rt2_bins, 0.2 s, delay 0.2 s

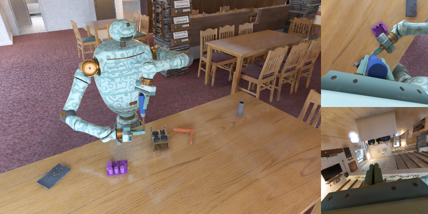R 465 -81 143, 26 96 -13, -97 26 -1, 3. L 468 -75 319, 12 -31 -94, -94 -35 0, 32. Base. Camera 1409 -492 930, -74 42 -52, 50 86 -2

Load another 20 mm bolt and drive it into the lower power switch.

0 128 129 128 128 128 128 254 128 128 126 128 128 128 255 128 128 128
